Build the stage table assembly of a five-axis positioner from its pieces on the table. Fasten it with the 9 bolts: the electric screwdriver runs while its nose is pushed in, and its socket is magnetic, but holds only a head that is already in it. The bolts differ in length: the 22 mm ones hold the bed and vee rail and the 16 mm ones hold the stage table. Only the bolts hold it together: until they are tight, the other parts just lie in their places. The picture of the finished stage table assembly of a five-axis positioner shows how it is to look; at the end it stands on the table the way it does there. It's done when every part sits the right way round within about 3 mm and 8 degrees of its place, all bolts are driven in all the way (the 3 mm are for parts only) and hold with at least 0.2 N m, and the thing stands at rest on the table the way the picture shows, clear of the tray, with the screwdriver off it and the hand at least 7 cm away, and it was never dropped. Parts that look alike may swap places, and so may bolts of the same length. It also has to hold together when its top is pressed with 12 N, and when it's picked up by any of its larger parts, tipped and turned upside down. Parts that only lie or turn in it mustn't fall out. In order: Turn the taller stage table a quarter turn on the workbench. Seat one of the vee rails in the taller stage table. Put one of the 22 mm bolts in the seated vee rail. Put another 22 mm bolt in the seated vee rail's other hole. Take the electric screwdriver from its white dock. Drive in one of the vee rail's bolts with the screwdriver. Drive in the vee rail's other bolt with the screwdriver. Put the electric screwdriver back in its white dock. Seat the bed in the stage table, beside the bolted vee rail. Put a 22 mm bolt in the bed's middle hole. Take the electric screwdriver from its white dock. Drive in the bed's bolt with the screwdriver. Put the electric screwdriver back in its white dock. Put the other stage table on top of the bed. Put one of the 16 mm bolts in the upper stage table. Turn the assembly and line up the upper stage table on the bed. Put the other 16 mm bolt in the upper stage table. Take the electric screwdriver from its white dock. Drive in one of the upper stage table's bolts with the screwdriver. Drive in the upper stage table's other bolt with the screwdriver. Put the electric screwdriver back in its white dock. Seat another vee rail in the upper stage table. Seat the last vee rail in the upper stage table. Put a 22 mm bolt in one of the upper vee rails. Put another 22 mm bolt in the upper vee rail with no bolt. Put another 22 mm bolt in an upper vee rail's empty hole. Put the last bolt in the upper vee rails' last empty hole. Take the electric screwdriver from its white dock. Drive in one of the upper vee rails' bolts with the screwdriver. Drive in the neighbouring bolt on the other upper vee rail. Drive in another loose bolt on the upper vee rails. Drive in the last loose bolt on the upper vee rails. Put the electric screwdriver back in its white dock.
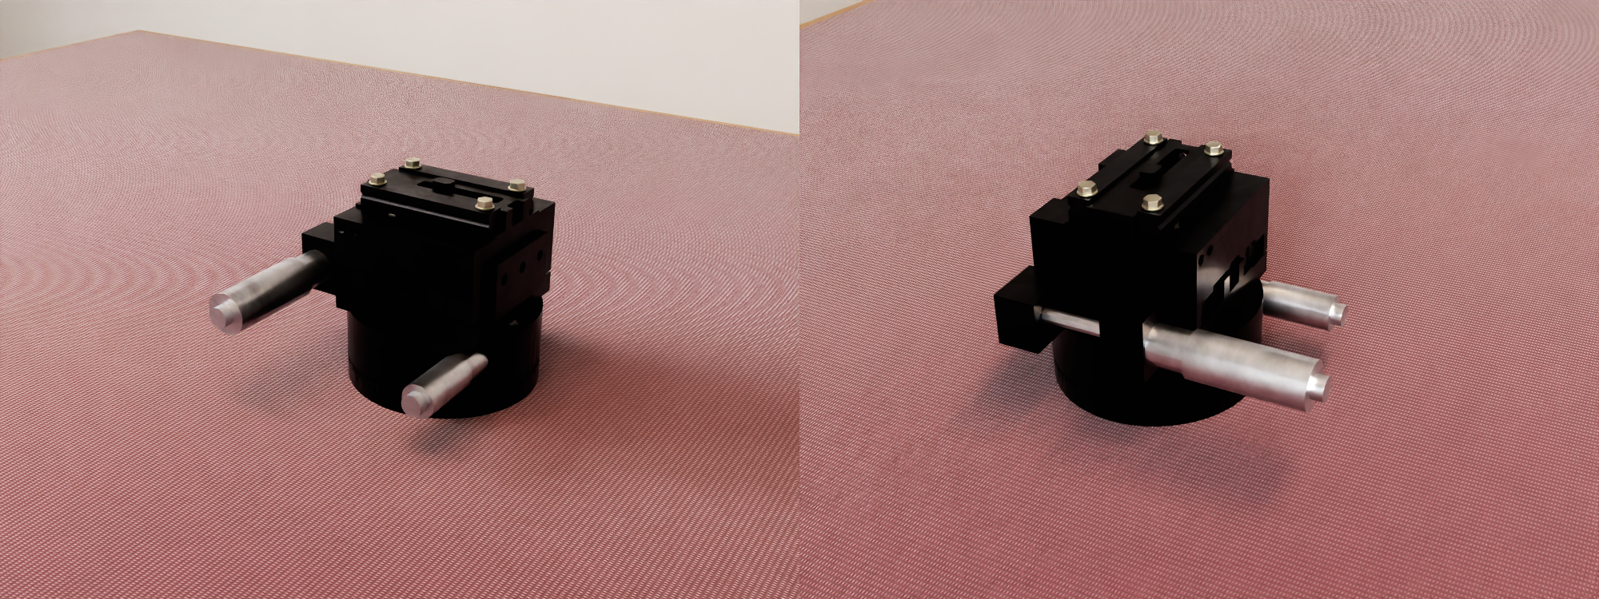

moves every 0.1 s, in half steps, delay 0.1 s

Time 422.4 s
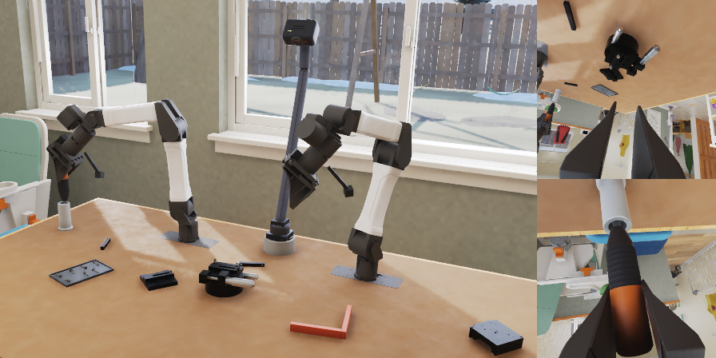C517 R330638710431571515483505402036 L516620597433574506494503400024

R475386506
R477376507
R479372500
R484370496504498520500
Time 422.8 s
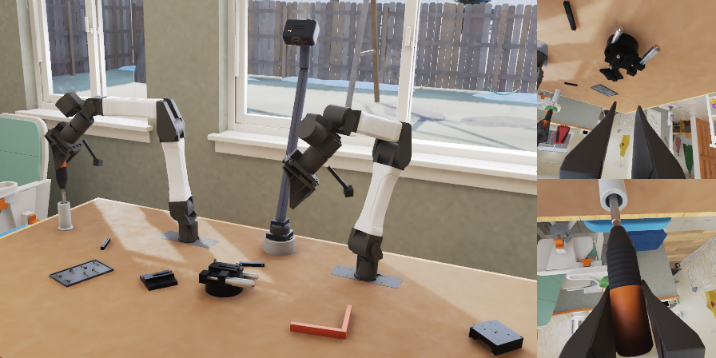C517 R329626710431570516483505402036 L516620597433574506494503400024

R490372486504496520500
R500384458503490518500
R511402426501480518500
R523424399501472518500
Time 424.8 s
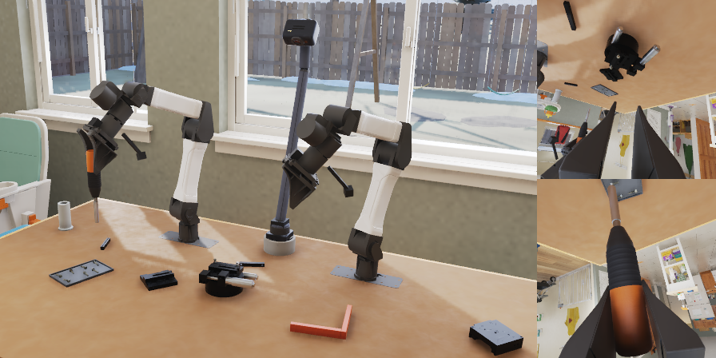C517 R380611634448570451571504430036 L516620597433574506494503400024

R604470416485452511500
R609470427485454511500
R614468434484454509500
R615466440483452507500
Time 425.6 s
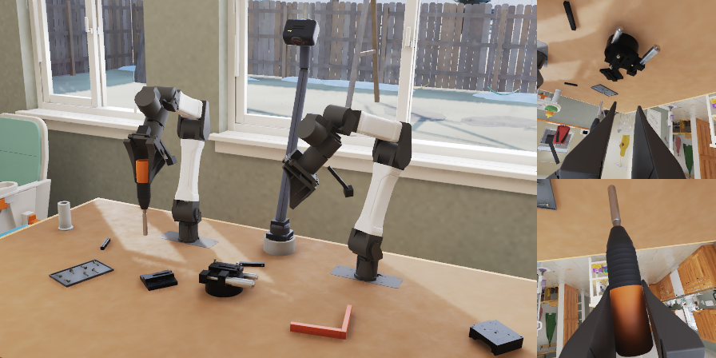C517 R420613615482570431598504479036 L516620597433574506494503400024

R626466447482454501500
R628466440481456500500
R628464434480456498500
R631460437479458498500
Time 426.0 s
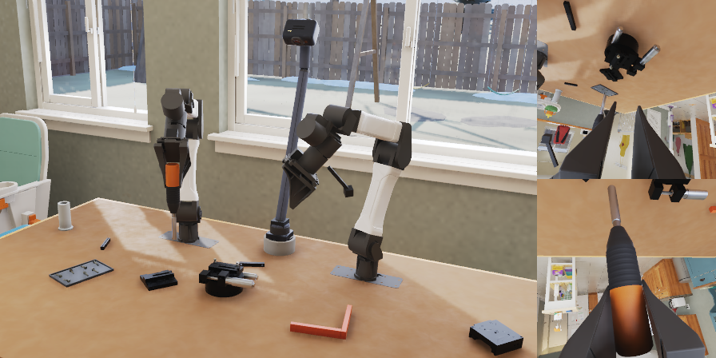C517 R441614609502570429600504506036 L516620597433574506494503400024

R634460445478460496500
R638462458480460496500
R636464467481462493500
R627464476481466493500
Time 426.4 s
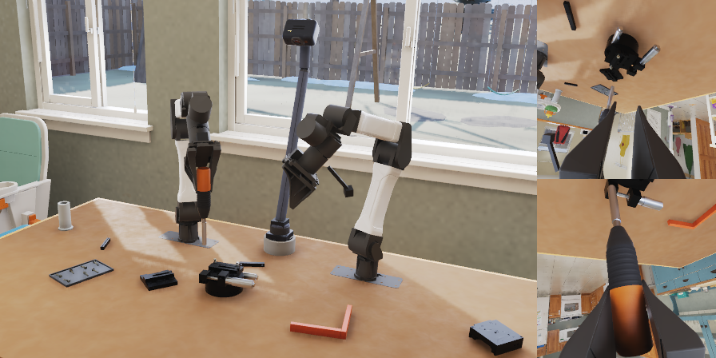C517 R463614604519570431595504530036 L516620597433574506494503400024

R612462483481472493500
R592466487481478491500
R571472485483484491500
R547478484483490491500
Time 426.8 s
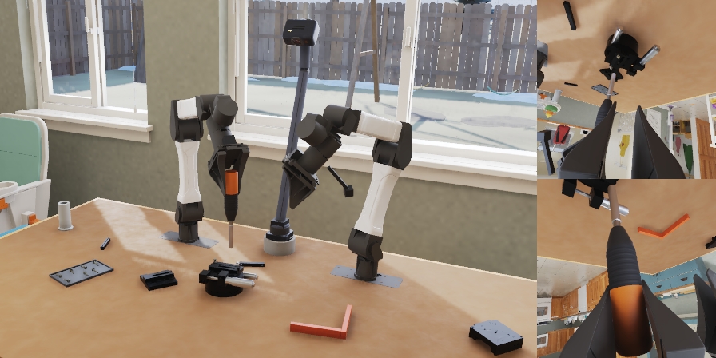C517 R480616604530570435589503545036 L516620597433574506494503400024

R528484483
R518484482
hold
hold
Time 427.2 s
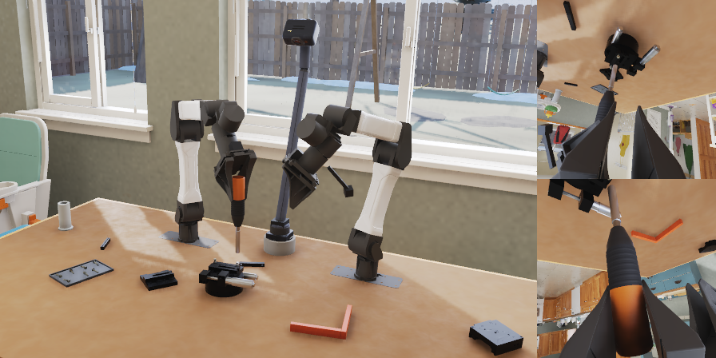C517 R483619603532570436588503548036 L516620597433574506494503400024

R512456484480500489500
hold
hold
hold
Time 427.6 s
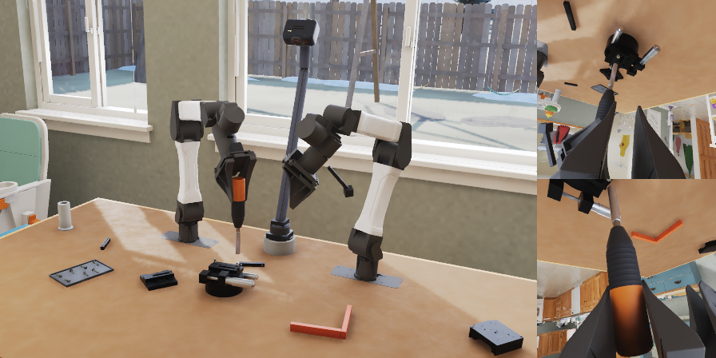C517 R483620603532570436588503548036 L516620597433574506494503400024

hold
R509454483
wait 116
R509460483
R509464481
R509470481
R508470479
R506470479483502491500
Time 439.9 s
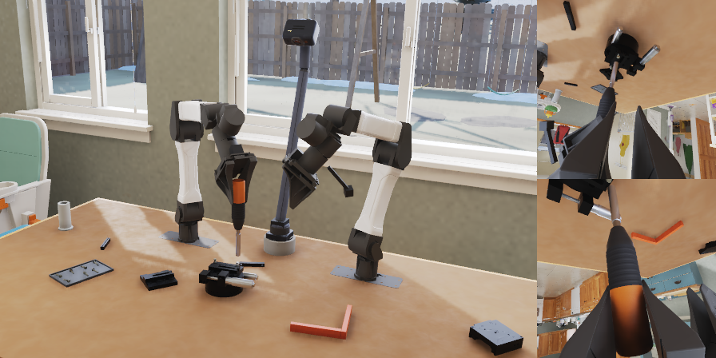C517 R483622603532570436588503548036 L516620597433574506494503400024

R504468478
R504468480
R506470479
R508472479483500491500
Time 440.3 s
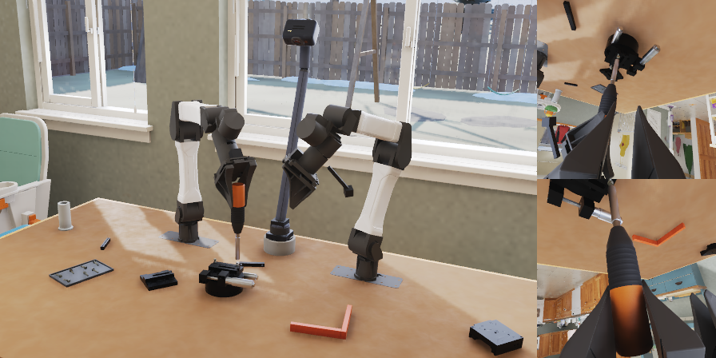C517 R483624603531570436588503547036 L516620597433574506494503400024

R509472476485500492500
R510470478
R510470478486500494500
R511472482488500493500
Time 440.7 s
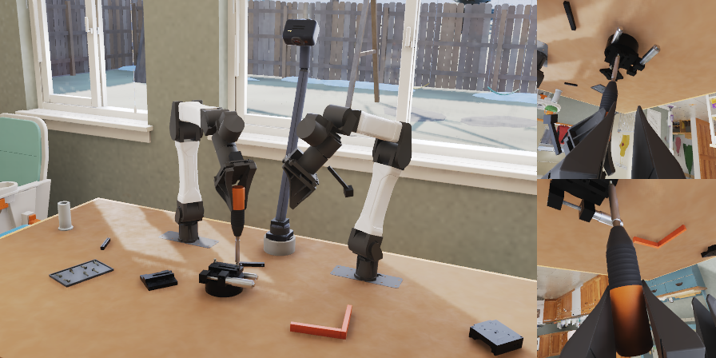C517 R483626603531571436588503547036 L516620597433574506494503400024

R510474484488500493500
R507474488488500495500
R505476488490500495500
R500476485490502495500
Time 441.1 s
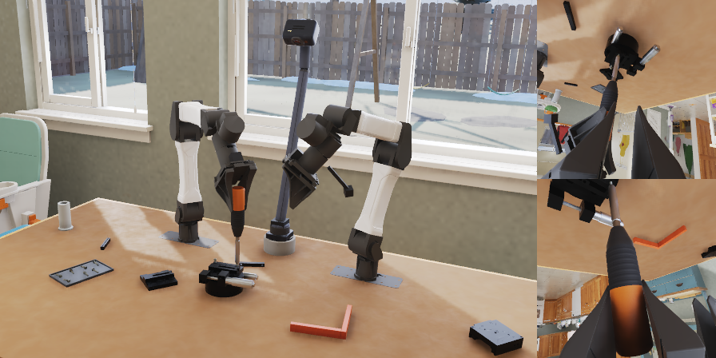C517 R483626602531571437588504547036 L516620597433574506494503400024

R499474484
R500474481488502493500
R502472479
R509472481486500494500
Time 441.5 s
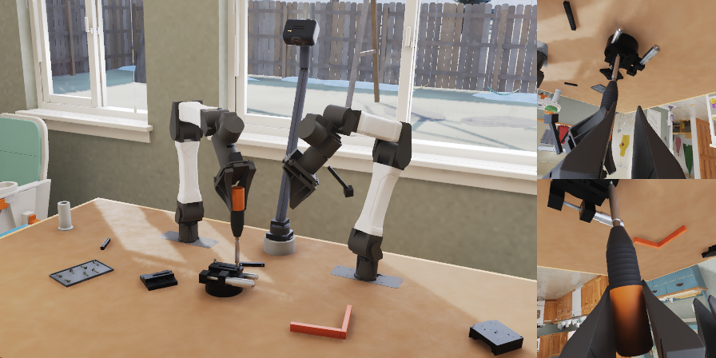C517 R482626602531571436588503547036 L516620597433574506494503400024

R516470483486498494500
R517472487
R515472489488498495500
R510474491
R503474491490500495500
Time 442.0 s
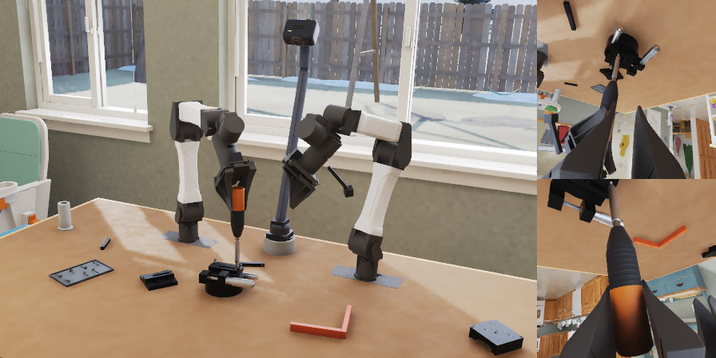C517 R483626603531571437588504547036 L516620597433574506494503400024

R498474486490502495500
R497474482490504495500
R497472478488504493500
R501470477
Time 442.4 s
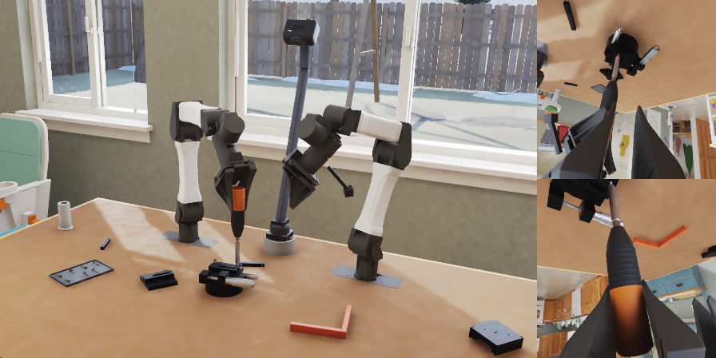C517 R482626602531571437588503547036 L516620597433574506494503400024

R507470481486500494500
R510470486486500496500
hold
R508472485488500495500
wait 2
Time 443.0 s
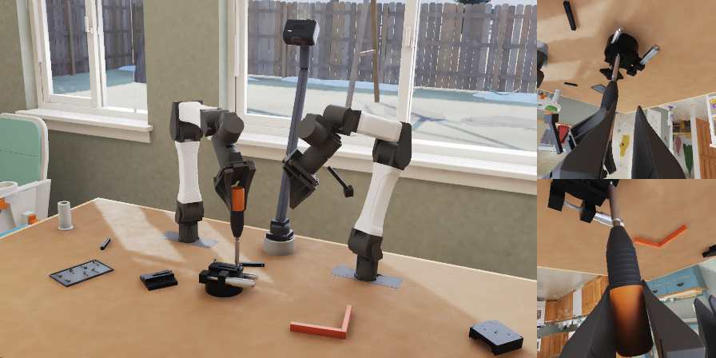C517 R483626602531571437588503547036 L516620597433574506494503400024

hold
hold
hold
hold
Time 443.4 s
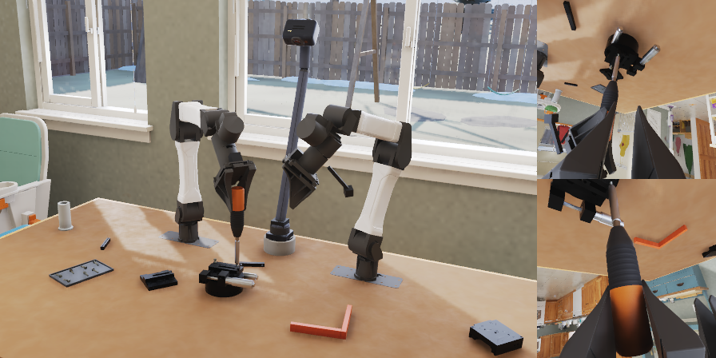C517 R483626602531571437588503547036 L516620597433574506494503400024

hold
hold
hold
hold
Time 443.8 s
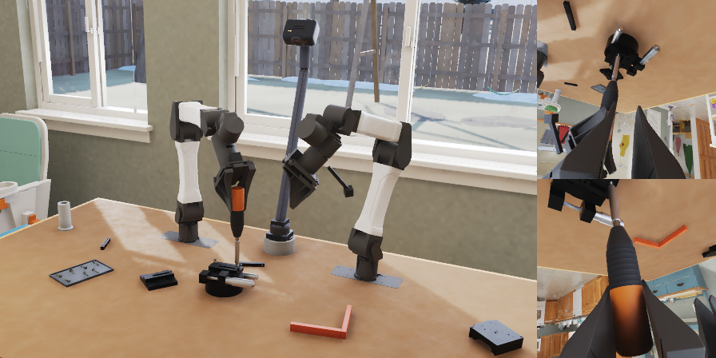C517 R483626602531571437588503547036 L516620597433574506494503400024

hold
hold
hold
hold
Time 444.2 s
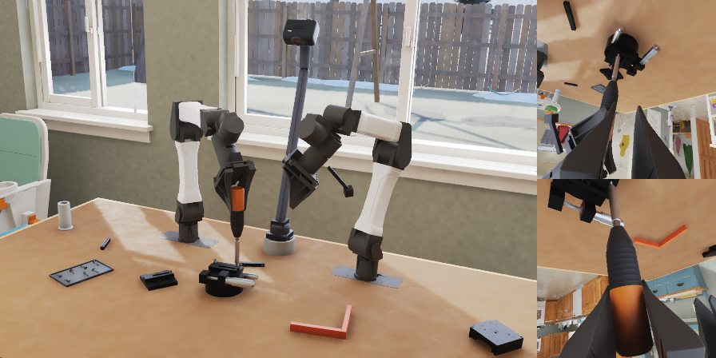C517 R483626602531571437588503547036 L516620597433574506494503400024

hold
hold
hold
hold
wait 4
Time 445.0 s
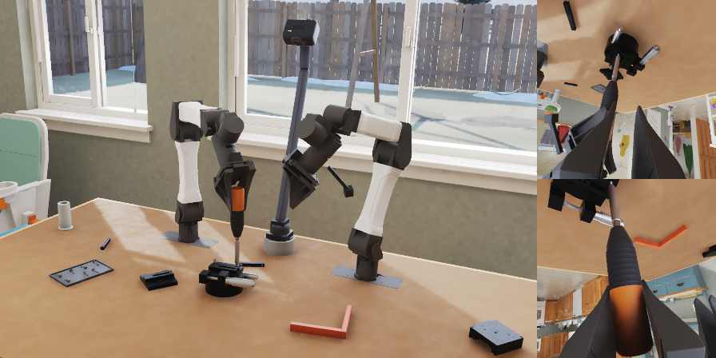C517 R483626602531571437588503547036 L516620597433574506494503400024

hold
hold
hold
hold
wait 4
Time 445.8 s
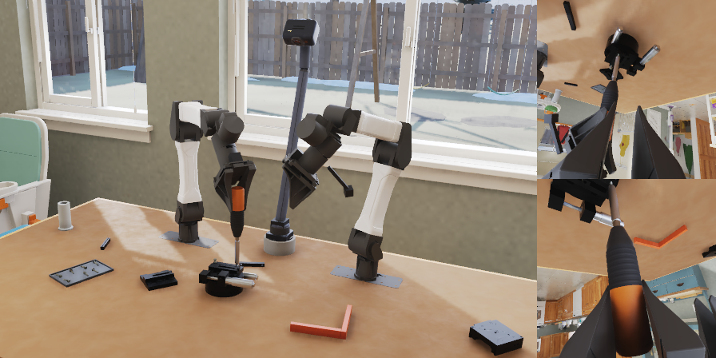C517 R483626602531571437588503547036 L516620597433574506494503400024

hold
hold
hold
hold
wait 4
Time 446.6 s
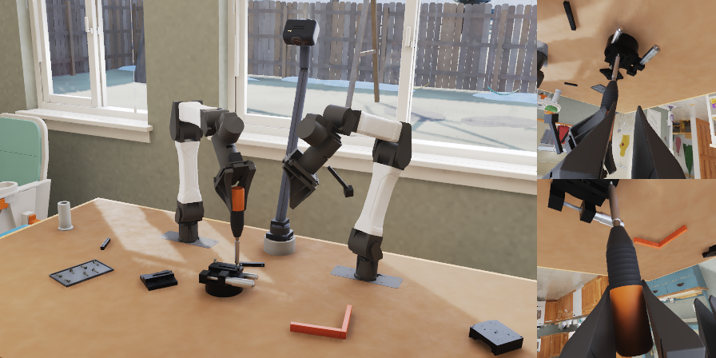C517 R483626602531571437588503547036 L516620597433574506494503400024

hold
hold
hold
hold
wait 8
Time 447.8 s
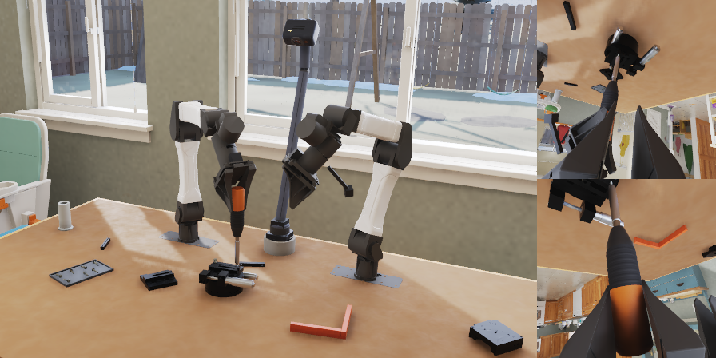C517 R483626602531571437588503547036 L516620597433574506494503400024

hold
hold
hold
hold
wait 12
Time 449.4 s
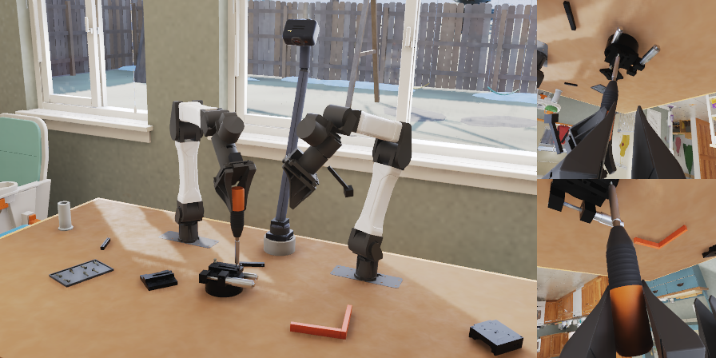C517 R483626602531571437588503547036 L516620597433574506494503400024

hold
hold
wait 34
R506474486
R502484493493500498500
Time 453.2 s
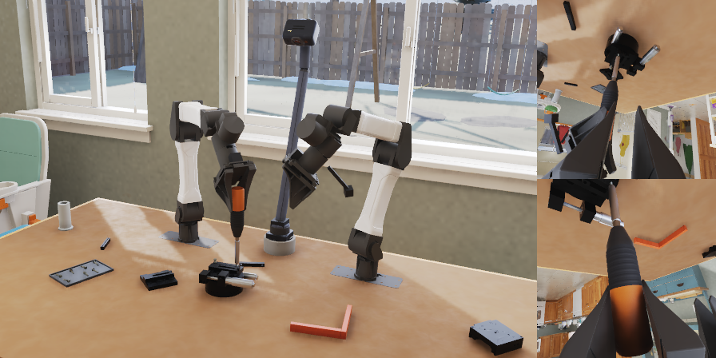C517 R483626602531571437588503547036 L516620597433574506494503400024

R499500502500500500500
R493512511505502503500
R492528521512500507500
R483542528517500509500
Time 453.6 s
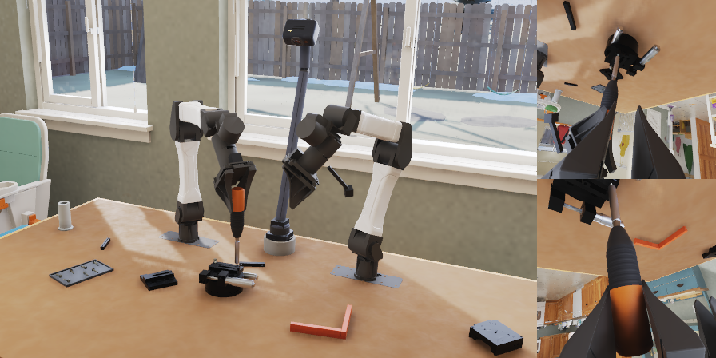C517 R483627603531571437588503547036 L516620597433574506494503400024

R480556537524500511500
R477568549529500514500
R475576556534500517500
R473578556535500519500
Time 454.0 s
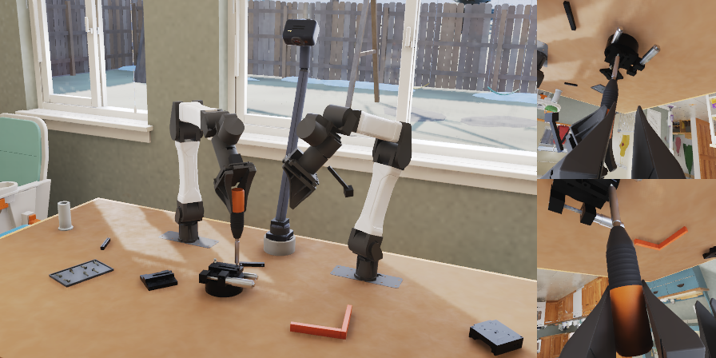C517 R482628603531572437588503547036 L516620597433574506494503400024

hold
hold
hold
hold
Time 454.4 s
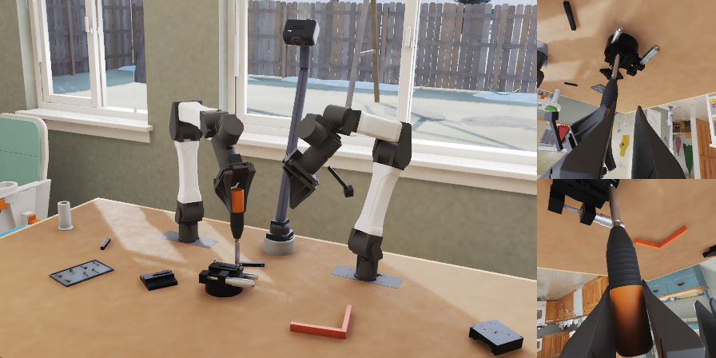C517 R483628603531571437588503547036 L516620597433574506494503400024

hold
hold
hold
hold
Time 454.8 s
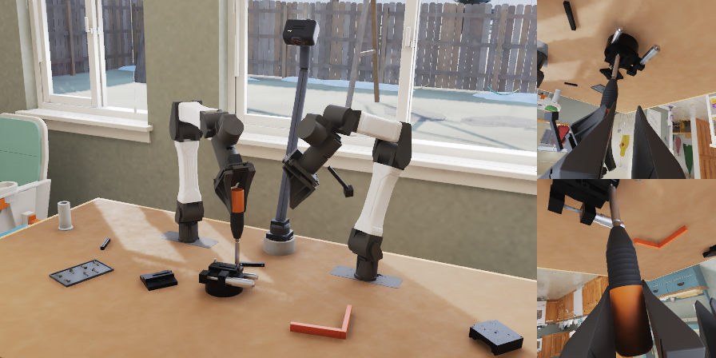C517 R483628603531571437588503547036 L516620597433574506494503400024

hold
hold
hold
hold
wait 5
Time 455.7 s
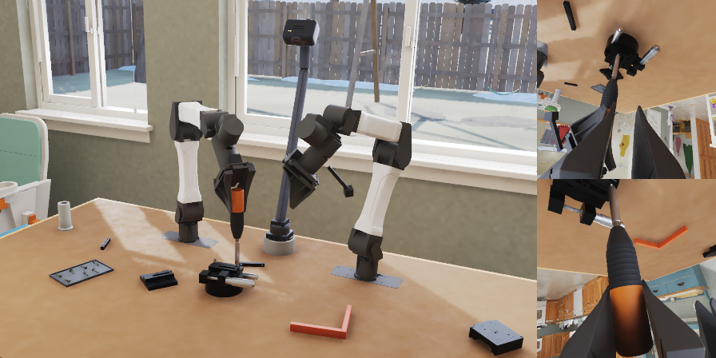C517 R483628603531571437588503547036 L516620597433574506494503400024

hold
hold
hold
hold
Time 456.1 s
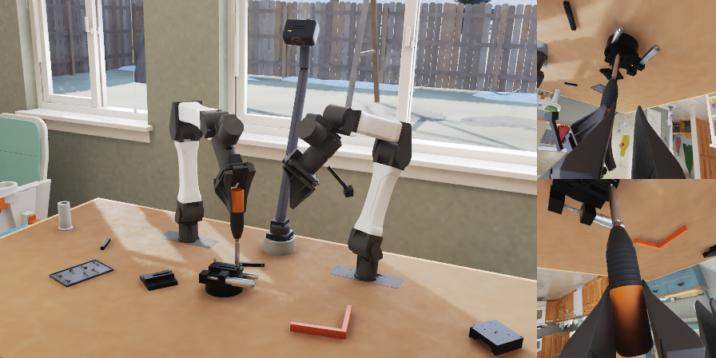C517 R483628603531571437588503547036 L516620597433574506494503400024

hold
hold
hold
hold
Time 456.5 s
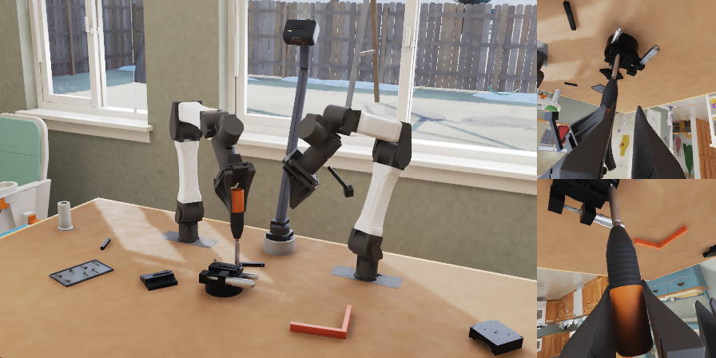C517 R483628603531571437588503547036 L516620597433574506494503400024

hold
hold
hold
hold
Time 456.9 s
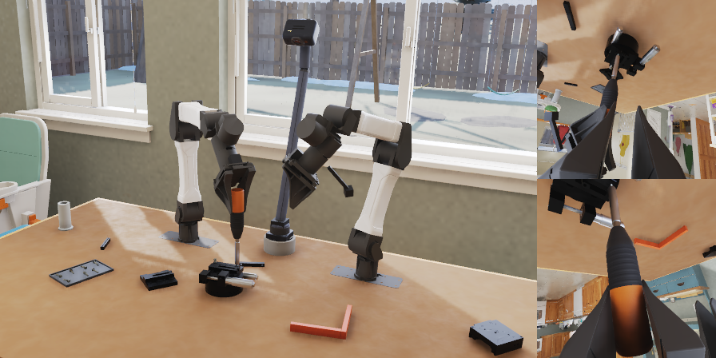C517 R483628603531571437588503547036 L516620597433574506494503400024

hold
hold
hold
hold
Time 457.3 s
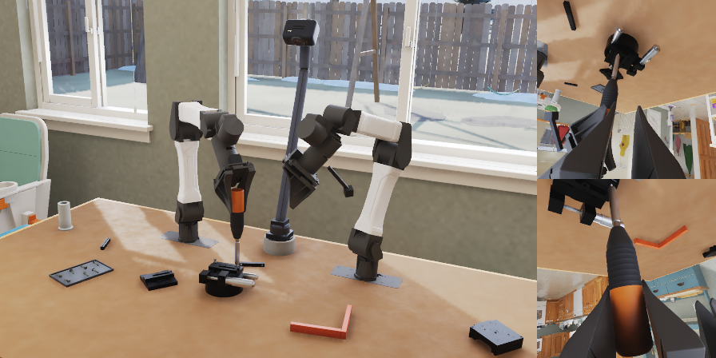C517 R483628603531571437588503547036 L516620597433574506494503400024

hold
hold
hold
hold
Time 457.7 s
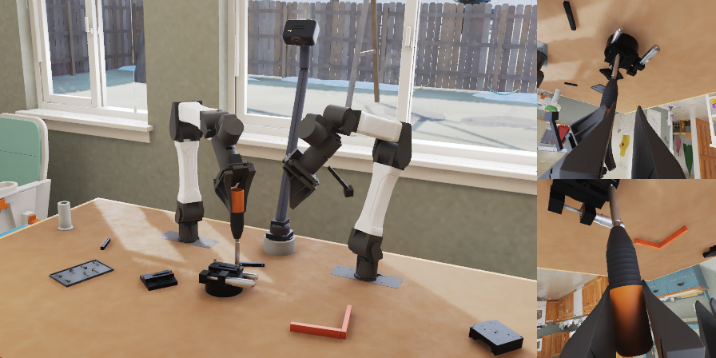C517 R483628603531571437588503547036 L516620597433574506494503400024

hold
hold
hold
hold
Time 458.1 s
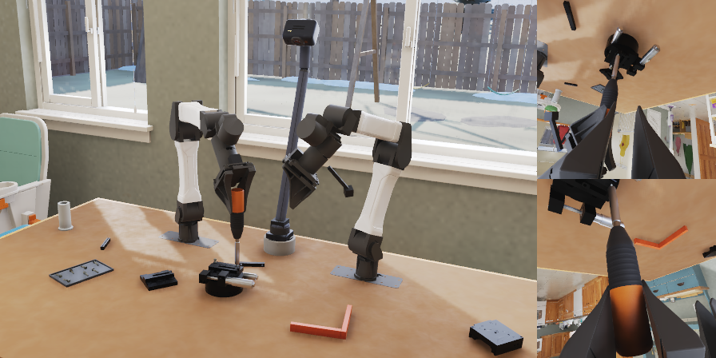C517 R483628603531571437588503547036 L516620597433574506494503400024

hold
hold
hold
hold
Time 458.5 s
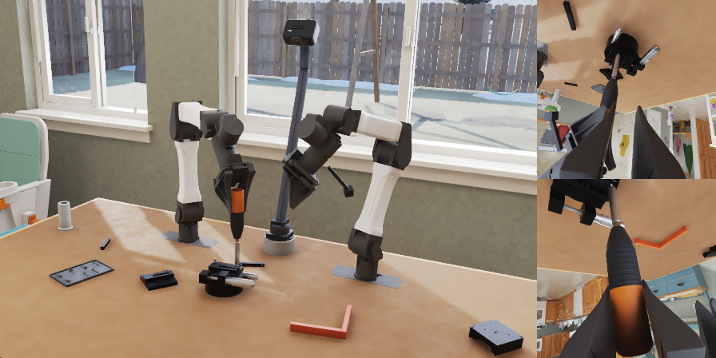C517 R483628603531571437588503547036 L516620597433574506494503400024

hold
hold
hold
hold
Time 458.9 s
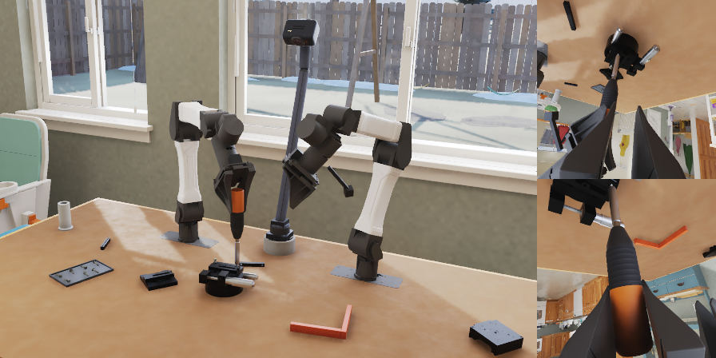C517 R483628603531571437588503547036 L516620597433574506494503400024

hold
hold
hold
hold
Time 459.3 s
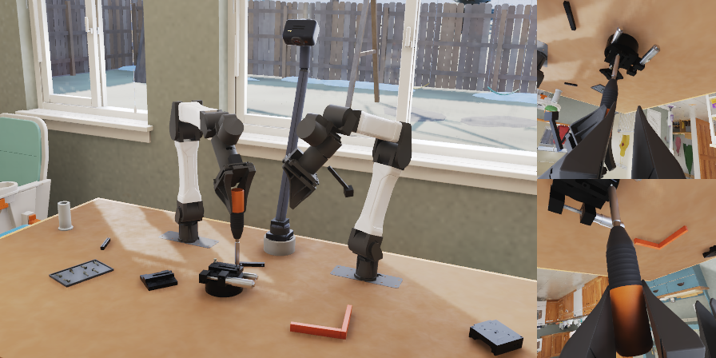C517 R483628603531571437588503547036 L516620597433574506494503400024

hold
hold
hold
hold
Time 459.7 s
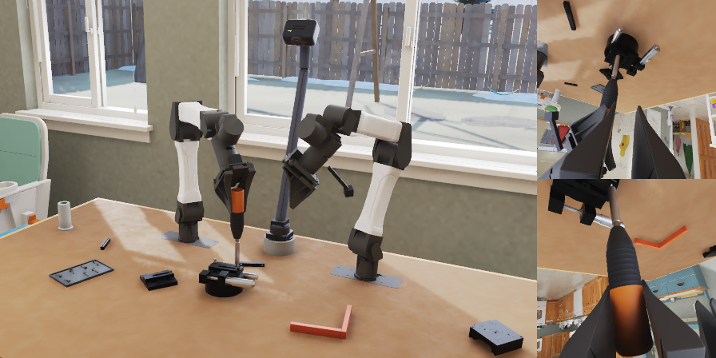C517 R483628603531571437588503547036 L516620597433574506494503400024

hold
hold
hold
hold
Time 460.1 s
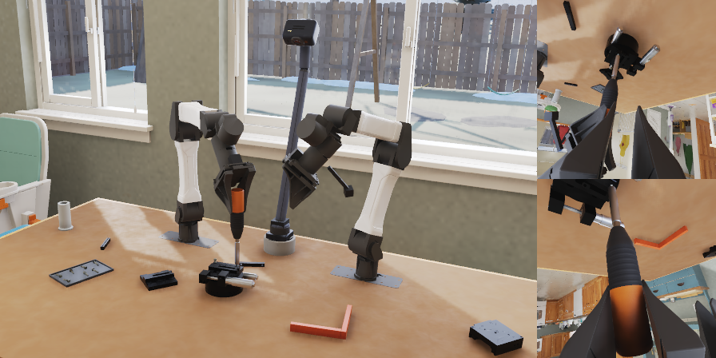C517 R483628603531571437588503547036 L516620597433574506494503400024

hold
hold
hold
hold
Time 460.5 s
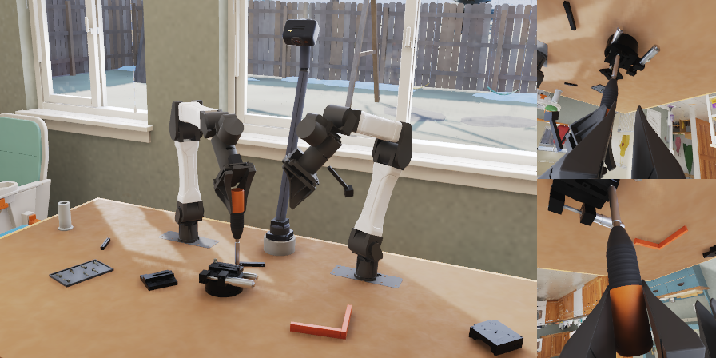C517 R483628603531571437588503547036 L516620597433574506494503400024

hold
hold
hold
hold
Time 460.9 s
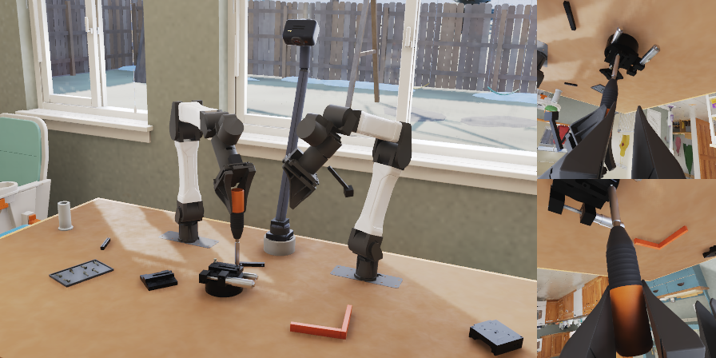C517 R483628603531571437588503547036 L516620597433574506494503400024

hold
R471576557537500520500
R467588564542500521500
R462600574547500523500
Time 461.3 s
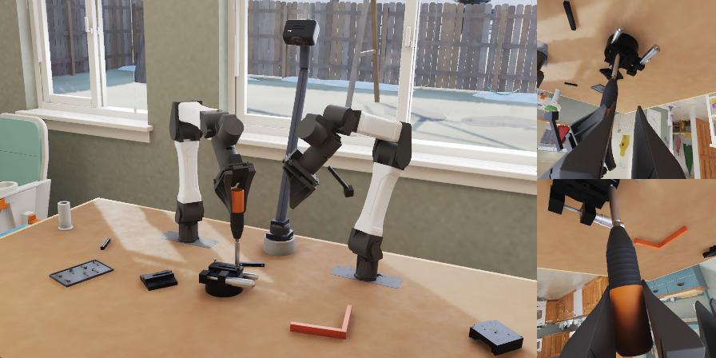C517 R483628603531571437588503547036 L516620597433574506494503400024

R459608586552498526500
R455616591555500529500
R455616593
R454616589557500529500
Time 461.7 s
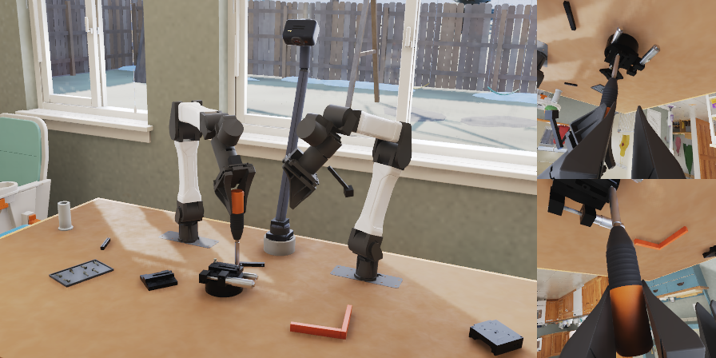C517 R482629604531571437588503547036 L516620597433574506494503400024

hold
hold
hold
hold
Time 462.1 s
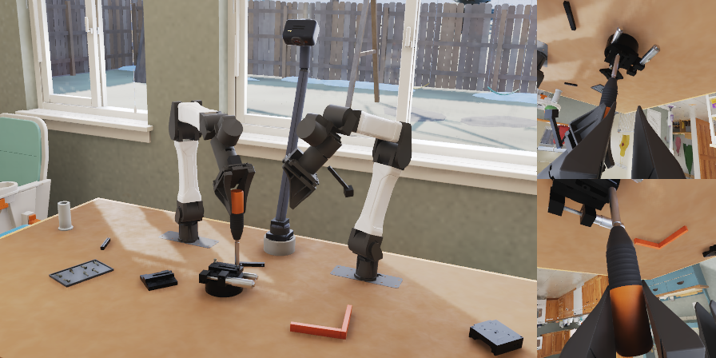C517 R482629604531571437588503547036 L516620597433574506494503400024

hold
hold
R456614589
hold
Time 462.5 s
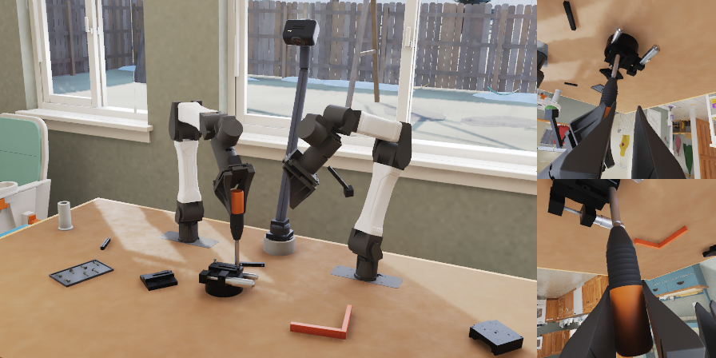C517 R482629604531571437588503547036 L516620597433574506494503400024

R456614589
hold
hold
R454616589
